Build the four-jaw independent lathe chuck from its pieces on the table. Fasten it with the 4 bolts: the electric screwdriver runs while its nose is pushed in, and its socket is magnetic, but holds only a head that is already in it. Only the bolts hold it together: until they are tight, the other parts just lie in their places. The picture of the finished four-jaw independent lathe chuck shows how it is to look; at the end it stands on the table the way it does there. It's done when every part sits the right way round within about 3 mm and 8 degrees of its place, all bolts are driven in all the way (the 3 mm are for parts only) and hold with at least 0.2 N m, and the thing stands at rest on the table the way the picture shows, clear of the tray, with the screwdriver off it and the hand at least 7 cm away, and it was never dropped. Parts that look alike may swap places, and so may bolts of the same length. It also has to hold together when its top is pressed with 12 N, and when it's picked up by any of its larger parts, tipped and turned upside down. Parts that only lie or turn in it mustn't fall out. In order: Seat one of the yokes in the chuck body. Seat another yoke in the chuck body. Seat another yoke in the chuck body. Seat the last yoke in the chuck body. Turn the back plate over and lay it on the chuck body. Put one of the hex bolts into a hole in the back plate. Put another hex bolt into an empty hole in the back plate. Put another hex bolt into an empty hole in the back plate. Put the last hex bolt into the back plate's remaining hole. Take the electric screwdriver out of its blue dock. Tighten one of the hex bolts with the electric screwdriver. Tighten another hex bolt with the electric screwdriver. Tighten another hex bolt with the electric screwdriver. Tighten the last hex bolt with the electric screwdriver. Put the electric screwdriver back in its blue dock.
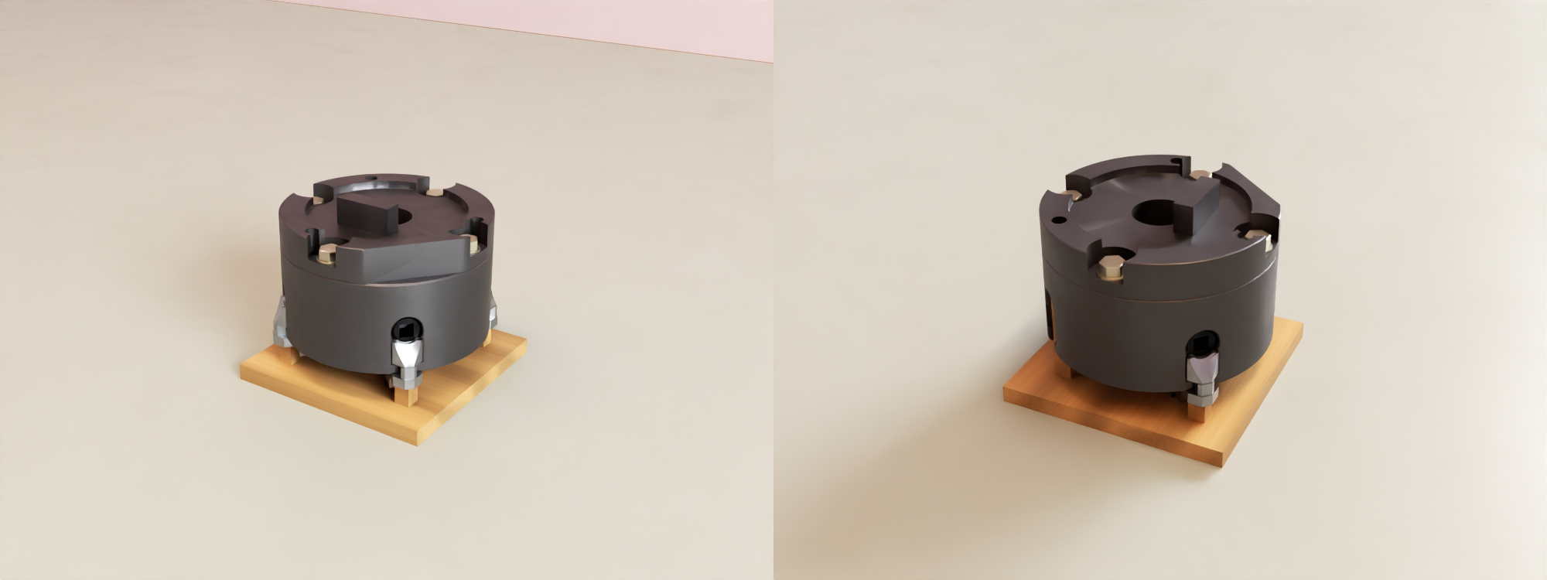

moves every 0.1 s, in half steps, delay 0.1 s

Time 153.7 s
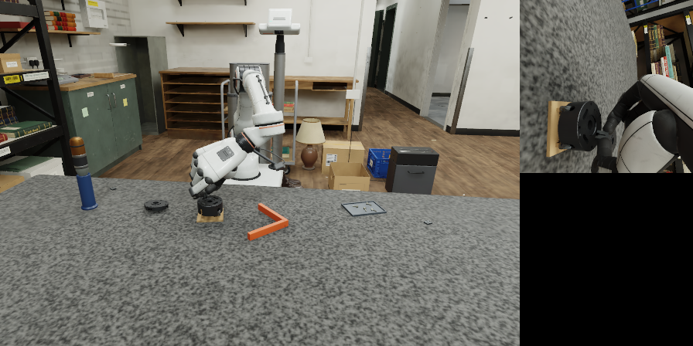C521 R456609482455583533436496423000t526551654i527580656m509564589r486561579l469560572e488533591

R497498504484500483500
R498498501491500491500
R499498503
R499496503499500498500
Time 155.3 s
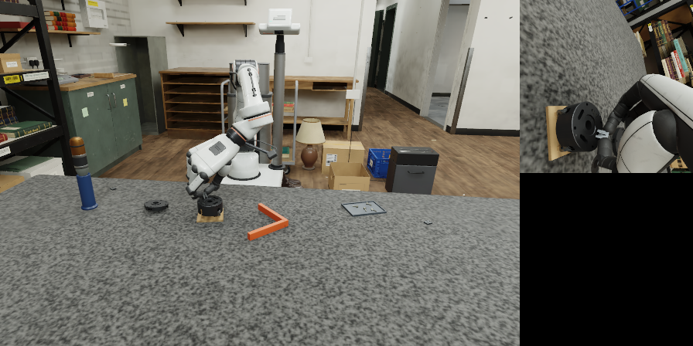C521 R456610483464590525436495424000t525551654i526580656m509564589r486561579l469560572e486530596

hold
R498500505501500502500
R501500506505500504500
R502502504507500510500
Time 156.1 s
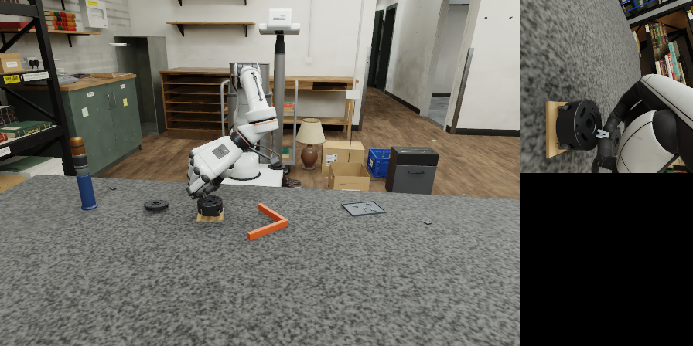C521 R455609483454582534436495423000t525551654i526580656m509564589r486561579l469560572e489535589

R504502498519500524500
R504502500519500524500
R506502499518500522500
R506502499517500518500
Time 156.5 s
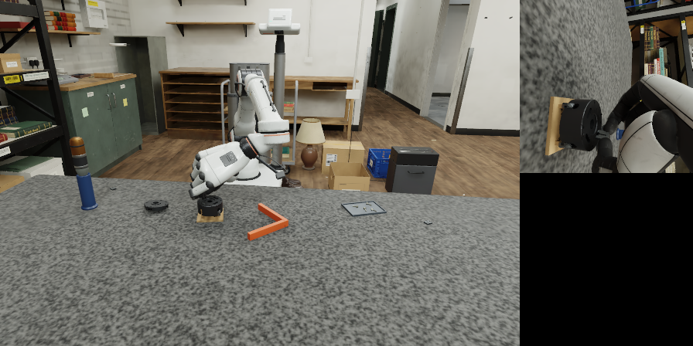C521 R456609483441568544437495423000t525551654i526580656m509564589r486561579l469560572e493541581

R502502499511500512500
R500502500508500507500
R500500500
R500500500500500500500
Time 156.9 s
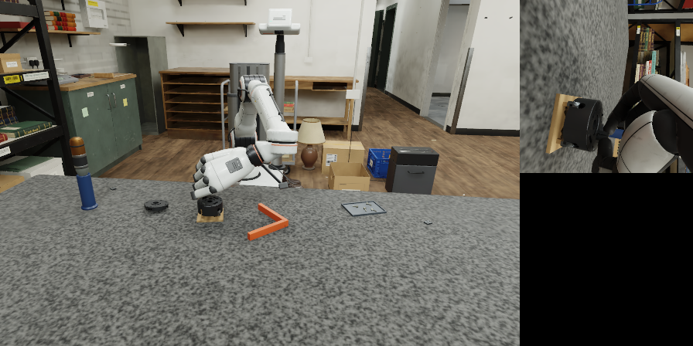C521 R456608482436560548437496422000t525551654i526580656m509564589r486561579l469560572e494544578

R501500502495500496500
R499498503491500491500
R497498506489500488500
R496498505493500490500
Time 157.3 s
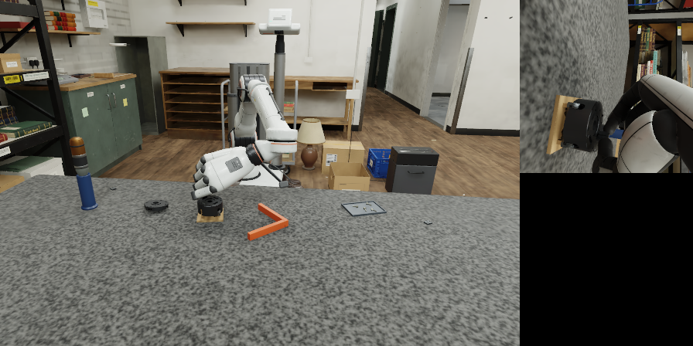C521 R456608482439565546437495422000t525551654i526580656m509564589r486561579l469560572e493541581

hold
hold
hold
hold
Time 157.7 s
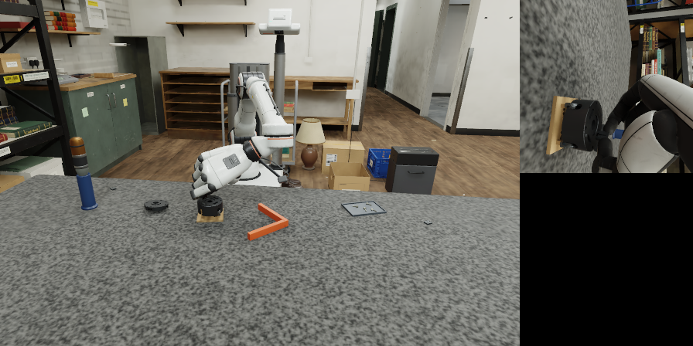C521 R456609482441568544437496423000t525551654i526580656m509564589r486561579l469560572e492541581

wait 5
R499500503
R499500503496500497500
R500498500492500493500
R500496500489500488500
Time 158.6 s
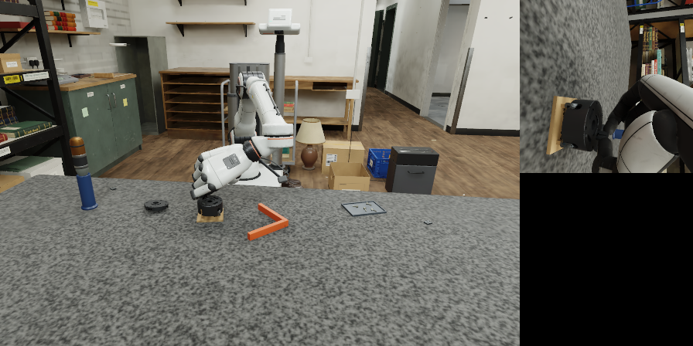C521 R456609482442569543437495423000t525551654i526580656m509564589r486561579l469560572e492540582

R500494500484500483500
R498494501480500479500
R495494503478500476500
R494496506479500477500
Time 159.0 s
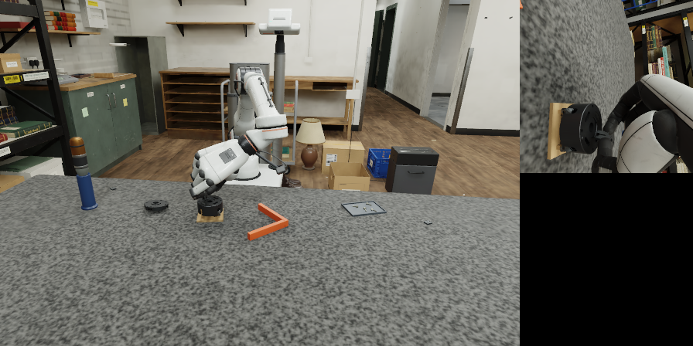C521 R457609481452581534436495423000t525551654i526580656m509564589r486561579l469560572e489534589

R497498506483500482500
R498500505489500488500
R497498504494500494500
hold
